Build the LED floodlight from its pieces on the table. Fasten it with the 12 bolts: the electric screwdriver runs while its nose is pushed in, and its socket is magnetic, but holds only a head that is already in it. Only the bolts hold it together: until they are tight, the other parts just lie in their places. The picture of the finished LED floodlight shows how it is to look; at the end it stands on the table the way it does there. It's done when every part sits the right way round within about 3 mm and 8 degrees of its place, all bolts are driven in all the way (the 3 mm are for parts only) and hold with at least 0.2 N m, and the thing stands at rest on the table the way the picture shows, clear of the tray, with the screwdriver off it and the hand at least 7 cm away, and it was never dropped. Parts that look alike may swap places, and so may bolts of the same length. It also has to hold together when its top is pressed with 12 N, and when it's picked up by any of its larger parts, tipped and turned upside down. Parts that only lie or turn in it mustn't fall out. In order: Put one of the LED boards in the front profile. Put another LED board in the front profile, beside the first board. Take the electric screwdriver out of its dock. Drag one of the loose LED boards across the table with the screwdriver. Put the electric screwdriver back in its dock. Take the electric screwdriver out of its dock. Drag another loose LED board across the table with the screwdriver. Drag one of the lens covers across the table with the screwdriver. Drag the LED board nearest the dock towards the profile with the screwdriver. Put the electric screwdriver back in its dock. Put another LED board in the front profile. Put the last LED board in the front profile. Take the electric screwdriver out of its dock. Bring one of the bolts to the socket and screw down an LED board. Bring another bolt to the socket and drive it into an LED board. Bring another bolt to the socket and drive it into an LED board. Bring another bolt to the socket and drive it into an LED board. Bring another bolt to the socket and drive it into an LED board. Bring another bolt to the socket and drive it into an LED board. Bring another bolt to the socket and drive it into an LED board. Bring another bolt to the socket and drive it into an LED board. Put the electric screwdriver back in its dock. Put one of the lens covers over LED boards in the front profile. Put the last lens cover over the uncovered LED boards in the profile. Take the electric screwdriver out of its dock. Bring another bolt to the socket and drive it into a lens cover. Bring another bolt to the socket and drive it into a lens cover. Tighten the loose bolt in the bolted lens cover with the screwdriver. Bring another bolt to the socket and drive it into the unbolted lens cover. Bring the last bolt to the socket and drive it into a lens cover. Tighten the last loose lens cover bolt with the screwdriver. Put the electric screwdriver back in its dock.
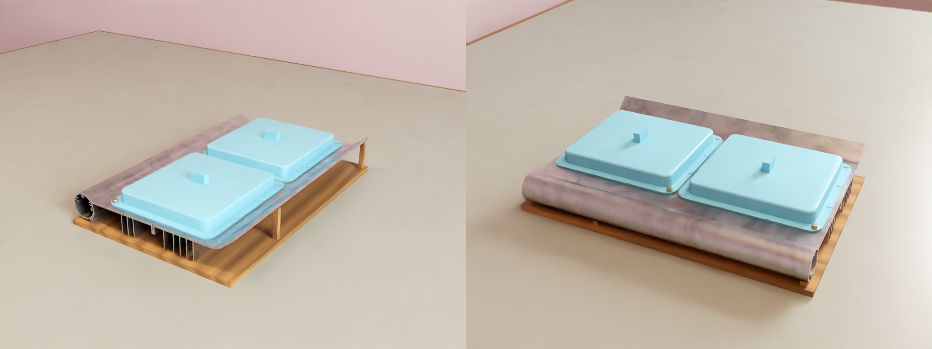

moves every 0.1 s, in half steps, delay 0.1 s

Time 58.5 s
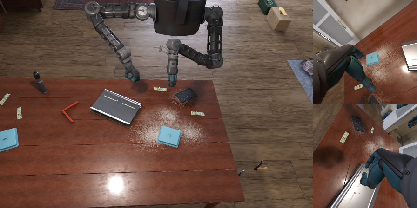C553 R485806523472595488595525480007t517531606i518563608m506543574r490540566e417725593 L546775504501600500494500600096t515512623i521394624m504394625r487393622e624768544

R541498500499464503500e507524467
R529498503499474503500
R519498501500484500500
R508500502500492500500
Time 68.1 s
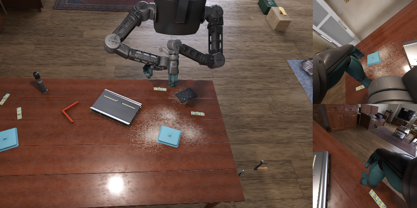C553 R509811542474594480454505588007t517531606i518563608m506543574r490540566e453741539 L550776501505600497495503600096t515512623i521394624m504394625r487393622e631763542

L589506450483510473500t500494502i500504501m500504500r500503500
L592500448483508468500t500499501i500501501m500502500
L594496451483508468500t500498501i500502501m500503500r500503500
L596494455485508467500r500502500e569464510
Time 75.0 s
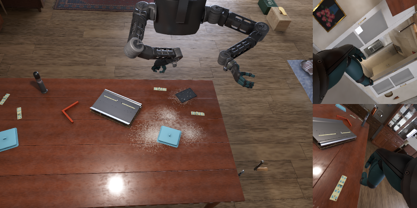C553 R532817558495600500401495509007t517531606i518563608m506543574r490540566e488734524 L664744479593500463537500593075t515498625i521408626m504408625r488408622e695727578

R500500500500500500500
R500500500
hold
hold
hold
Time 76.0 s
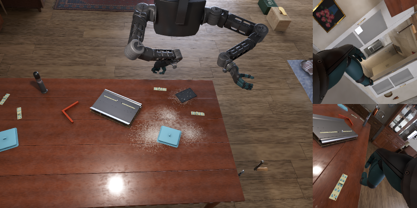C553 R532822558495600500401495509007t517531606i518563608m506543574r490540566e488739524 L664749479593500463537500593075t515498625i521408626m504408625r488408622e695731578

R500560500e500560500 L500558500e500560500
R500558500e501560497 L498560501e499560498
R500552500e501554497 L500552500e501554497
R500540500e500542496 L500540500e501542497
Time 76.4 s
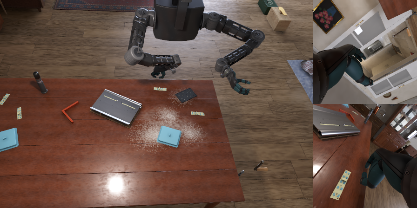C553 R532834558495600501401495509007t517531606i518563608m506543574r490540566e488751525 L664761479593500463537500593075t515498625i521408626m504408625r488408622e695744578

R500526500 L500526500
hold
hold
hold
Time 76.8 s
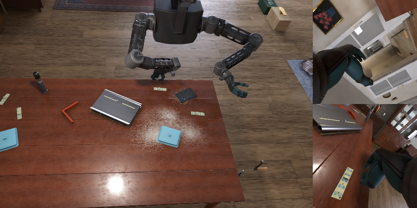C553 R532840558495600500401495509007t517531606i518563608m506543574r490540566e488757525 L664767479593500463537500593075t515498625i521408626m504408625r488408622e695749578

R500502500
hold
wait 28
R501502497
R505514488
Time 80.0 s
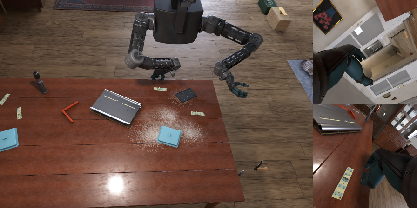C553 R532841558495600500401495509007t517531606i518563608m506543574r490540566e488757525 L664767479593500463537500593075t515498625i521408626m504408625r488408622e695749578

R511524478
R515532474
R516536471
R513534470
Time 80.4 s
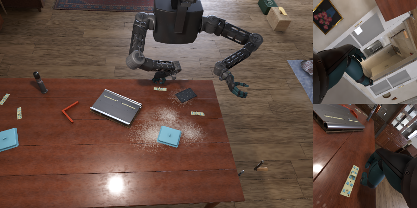C553 R534846553495600501401495509007t517531606i518563608m506543574r490540566e490759525 L664767479593500463537500593075t515498625i521408626m504408625r488408622e695749578

R512530475
R508526485
R503522494
R501518497
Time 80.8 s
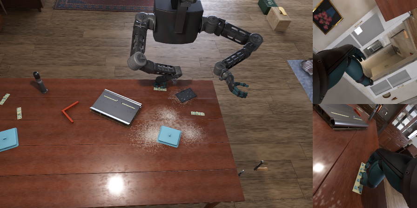C553 R536853549495600501401495509007t517531606i518563608m506543574r490540566e492762526 L664767479593500463537500593075t515498625i521408626m504408625r488408622e695749578

R500516500
hold
hold
Rt500504500i500495500
hold
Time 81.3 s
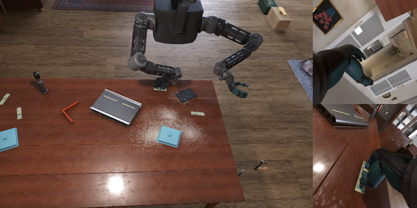C553 R537855549495600500401495509007t517531606i518563607m506543574r490540566e493764526 L664767479593500463537500593075t515498625i521408626m504408625r488408622e695749578

hold
Rt500502500i500495500
hold
Rt500498500i500496500
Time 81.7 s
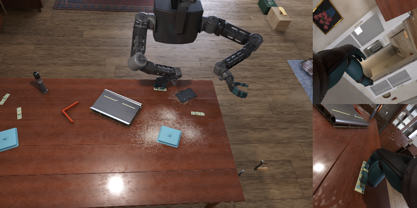C553 R537855549495600500401495509000t517535606i519557608m506543574r490540566e493763526 L664767479593500463537500593075t515498625i521408626m504408625r488408622e695749578

R500502500t500499500i500499500
Rt500502499i500498499m500500499r500500498
Rt501504498i501497498m500500497r500500497
Rm500500497r500500497
Rt501504499i501496499m500500497r500500497
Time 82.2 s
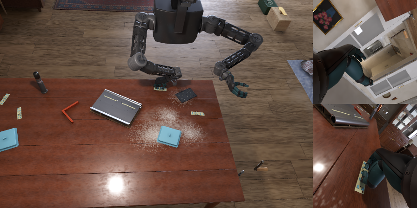C553 R536855549495600500401495509000t518535605i519555607m506543571r490540563e493764526 L664767479593500463537500593075t515498625i521408626m504408625r488408622e695749578

Ri500496499m500500497r500500497
Rm500500497r500500497
Rm500500497r500501497
Ri501496498m500500497r500501497
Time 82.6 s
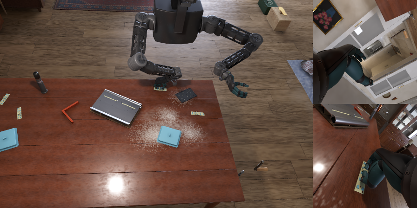C553 R536855549495600500401495509000t518536606i519555607m506543568r490540560e493764526 L664767479593500463537500593075t515498625i521408626m504408625r488408622e695749578

Rm500500497
Rm500500497r500501498
Rt500504498m500501498
Rr500501499
Rm500501499r500501499
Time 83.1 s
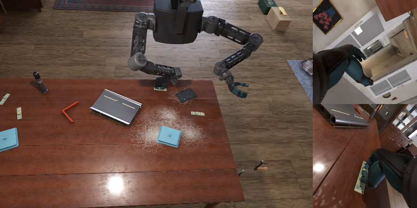C553 R536855549495600500401495509000t518536606i519555607m506545563r490543556e493764526 L664767479593500463537500593075t515498625i521408626m504408625r488408622e695749578

Rm500501499
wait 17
R500492500
R500472500
R501450497496504497500
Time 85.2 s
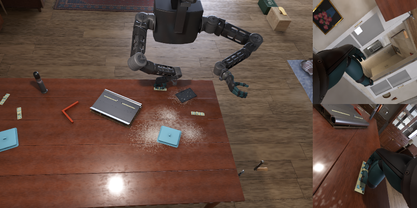C553 R537852549495600500401495509000t518536606i519555608m506545563r490543556e492762526 L664767479593500463537500593075t515498625i521408626m504408625r488408622e695749578

R501434490489512497500
R501430481478528494500
R500436470467544490500
R499446464462556489500e465466498
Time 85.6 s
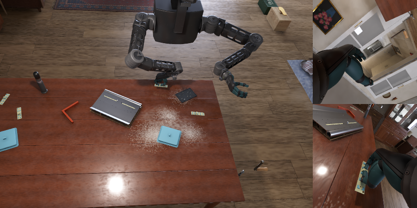C553 R537838544499599485404503528000t518536606i519555608m506545563r490543556e486755525 L664767479593500463537500593075t515498625i521408626m504408625r488408622e695749578

R500454462461560487500
R500464462461560487500
R495482462464562488500
R492496464464562488500
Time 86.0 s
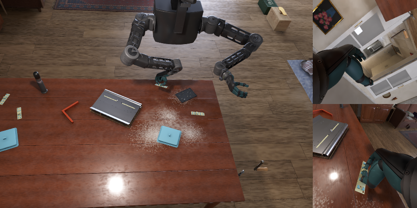C553 R536830535495591459427525564000t518536606i519555608m506545563r490543556e479750525 L664767479593500463537500593075t515498625i521408626m504408625r488408622e695750578

R490502465465562490500
R488504465467562489500
R484504466467564489500i501495498
R480502468467564489500
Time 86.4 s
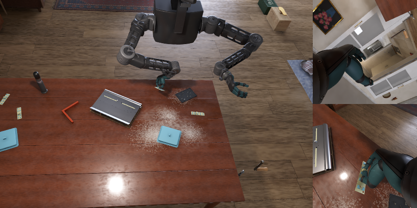C553 R534830528481581444460545580000t518536606i519555608m506545563r490543556e475751527 L664767479593500463537500593075t515498625i521408626m504408625r488408622e695750578

R480502472468564488500e470498512
R480500472470566487500
R479500473471566488500
R477502474471566488500t501504499
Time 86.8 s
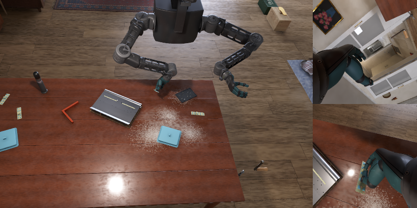C553 R528830521456569442509567573000t518536606i520554608m506545563r490543556e466752530 L664767479593500463537500593075t515498625i521408626m504408625r488408622e695749578

R477502474473566487500
R477500474473566487500
R476500472472566486500i500496497
R476500472474566485500e468500517
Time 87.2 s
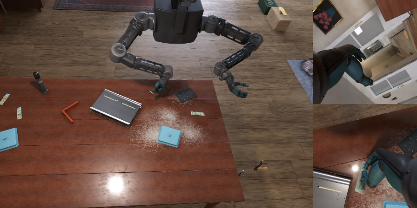C553 R523830516438563453542577549000t518536606i520554608m506545563r490543556e461753532 L664767479593500463537500593075t515498625i521408626m504408625r488408622e695749578

R474502473474566485500
R476500472474566485500
R476500472475566484500
R475498470475566484500
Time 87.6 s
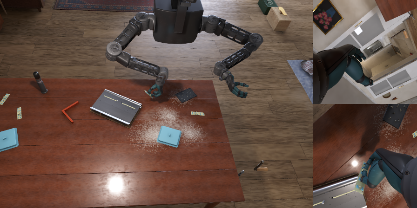C553 R516830510427565478566575500000t518536606i519554608m506545563r490543556e452755538 L664767479593500463537500593075t515498625i521408626m504408625r488408622e695749578

R472498470475566484500
R472498470474566482500
R471498468474566482500e471500522
R470498466473564480500
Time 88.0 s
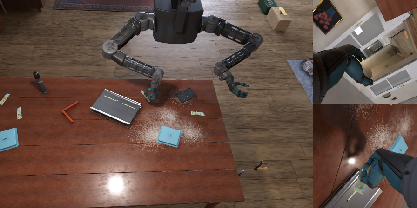C553 R510830504431572502564562454000t518536606i519554608m506545563r490543556e446756543 L664767479593500463537500593075t515498625i521408626m504408625r488408622e695749578

R467498464473564480500
R462498464475564479500t500504498
R459496463472564479500
R458496461471564477500
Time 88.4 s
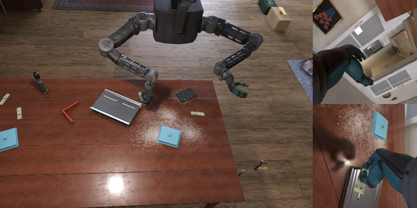C553 R503830497448584516540541418000t518536606i519554608m506545563r490543556e439757549 L664767479593500463537500593075t515498625i521408626m504408625r488408622e695749578

R460498460471562477500e474498528
R457498458471562477500
R452500458471562475500
R448502458470560473500
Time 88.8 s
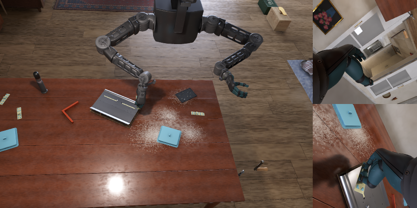C553 R494830488472595516502517402000t518536606i519554608m506545563r490543556e434757555 L664767479593500463537500593075t515498625i521408626m504408625r488408622e695749578

R447502456467560472500
R446514459468558474500
R450542466471550477500
R460558476477536483500e499518510
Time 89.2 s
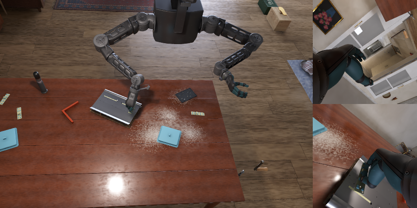C553 R484834479495600501462499407000t518536606i519554608m506545563r490543556e431760561 L664767479593500463537500593075t515498625i521408626m504408625r488408622e695749578

R480558488488518491500
R495542496
R500520500
hold
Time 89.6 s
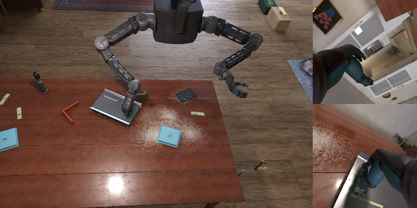C553 R481843477499600496455496411000t518536606i519554608m506545563r490543556e432762561 L664767479593500463537500593075t515498625i521408626m504408625r488408622e695749578

R498500501
hold
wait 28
R501502502
R504510503496500500500
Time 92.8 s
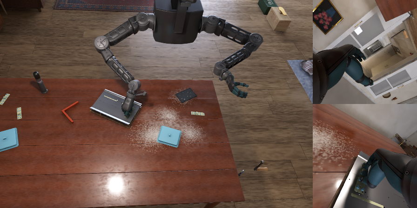C553 R481843477499600496455496411000t518536606i519554608m506545563r490543556e432763561 L664767479593500463537500593075t515498625i521408626m504408625r488408622e695749578

R505516504493500499500
R505514504
R503508501
hold
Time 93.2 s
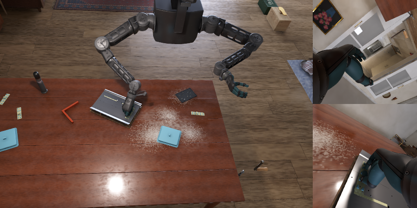C553 R482846478499600493455493411000t518536606i519555608m506545563r490543556e432764561 L664767479593500463537500593075t515498625i521408626m504408625r488408622e695749578

R500504500
R500504500
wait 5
R501502502
hold
R498502501
hold
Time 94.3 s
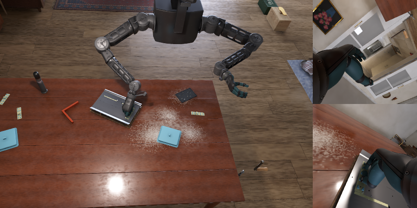C553 R482846478499600492455493411000t518536606i519555607m506545563r490543556e432764561 L664767479593500463537500593075t515498625i521408626m504408625r488408622e695749578

R497502499
hold
R498502496
R501502497
Rt500504499
R502502499
hold
hold
R500502500
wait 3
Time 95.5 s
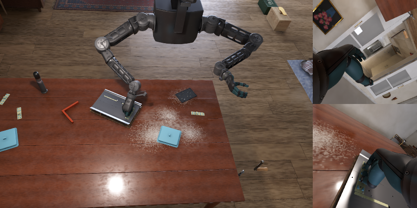C553 R482846478499600493455493411000t517535606i519554608m506545563r490543556e432764561 L664767479593500463537500593075t515498625i521408626m504408625r488408622e695749578

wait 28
R500500500t500502499i500497499
Rt500501500i500499500
Rt500498500i500502500
Rt500496500i500504500
Rt500495501i499504500
Rt500497501
Rt500498500
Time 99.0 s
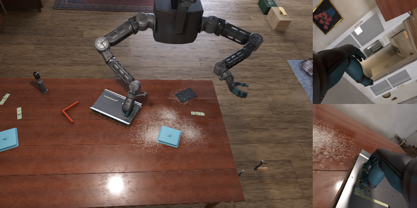C553 R482846478499600493455493411006t517531606i518558608m506545563r490543556e432764561 L664767479593500463537500593075t515498625i521408626m504408625r488408622e695749578

hold
R500494500t500498500i499504500m500499504r500499503
R498474501t500500501m500498507r500499505
R488458499t500501501m500498507r500499506
R467454498i500501500m500500506r500499506
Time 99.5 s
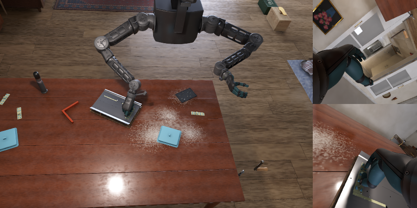C553 R482843478499600492455493411008t517530606i518562608m506543568r490542560e431764562 L664767479593500463537500593075t515498625i521408626m504408625r488408622e695749578

R451458494m500501504r500499505
R451466494m500500502
R462478498m500500502
R481488499
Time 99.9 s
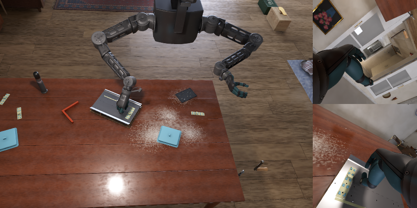C553 R472835477499600493455493411008t517530607i518563608m506543573r490541565e427759567 L664767479593500463537500593075t515498625i521408626m504408625r488408622e695749578

hold
hold
hold
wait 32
R500486500
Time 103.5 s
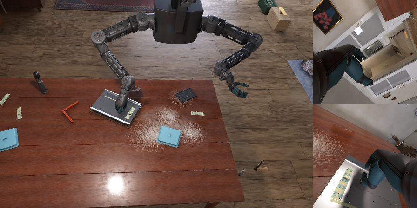C553 R471834477499600493455493411008t517530607i518563608m507543574r490541565e426757568 L664767479593500463537500593075t515498625i521408626m504408625r488408622e695749578

R502468499
R513464495503492501500
R533474489510484501500e507488480
R558490482517472502500
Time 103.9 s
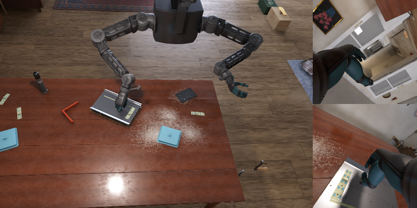C553 R472829477499600493457493410008t517530607i518563608m506543574r490541565e426756569 L664767479593500463537500593075t515498625i521408626m504408625r488408622e695749578

R580506475520462503500
R591514476522456502500
R596510480522456502500
R599502481519456501500
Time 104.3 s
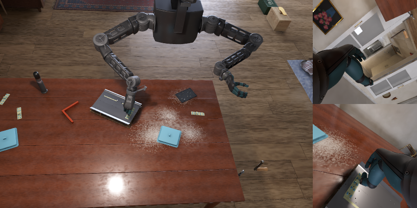C553 R490829472496600509485508401008t517530607i518563608m507543574r490541565e435758555 L664767479593500463537500593075t515498625i521408626m504408625r488408622e695749578

R600500482515456499500e551502443
R600500487512456498500
R600498491511456499500
R601498493510458497500
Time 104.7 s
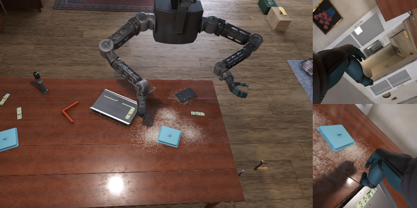C553 R509829469493598518514518403008t517530607i518563608m506543574r490541565e443758546 L664767479593500463537500593075t515498625i521408626m504408625r488408622e695749578

R600500496509458495500
R599500499506460494500e558506464
R601500502503460494500
R601500502501460493500
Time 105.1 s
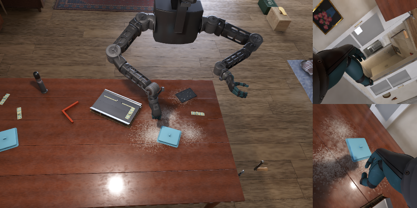C553 R530829468489597521544524413008t517530607i518563608m506543574r490541565e456760537 L664767479593500463537500593075t515498625i521408626m504408625r488408622e695749578

R600502505501462493500
R600500507500464491500e564508475
R599500510500464491500
R597500511497464490500
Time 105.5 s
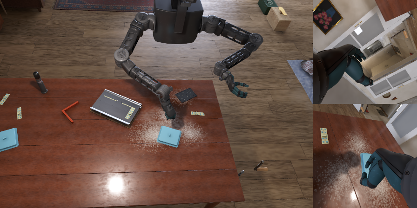C553 R555829470488598518571521432008t517530607i518563608m506543574r490541565e473763530 L664767479593500463537500593075t515498625i521408626m504408625r488408622e695749578

R598500513497466490500
R596500514494466489500
R596500514493468488500
R594500518492468489500e565508494
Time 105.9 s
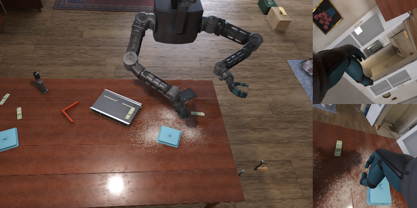C553 R576829472492599513587513453008t517530607i518563608m506543574r490541565e487767528 L664767479593500463537500593075t515498625i521408626m504408625r488408622e695749578

R595500519492468489500
R593500520492470489500
R592508523491472487500
R586524524491474487500
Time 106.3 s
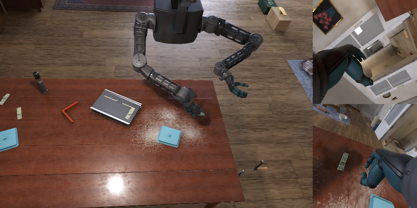C553 R596829476498600506596504474008t517530607i518563608m506543574r490541565e502770528 L664767479593500463537500593075t515498625i521408626m504408625r488408622e695749578

R578546522492478489500e568522516
R557550517493484492500e555512513
R533544510494490494500
R512530505496496497500
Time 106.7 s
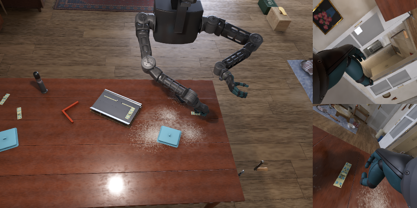C553 R611837480504600501599496487008t517530607i518563608m506543574r490541565e513773531 L664767479593500463537500593075t515498625i521408626m504408625r488408622e695749578

hold
hold
hold
R500500500
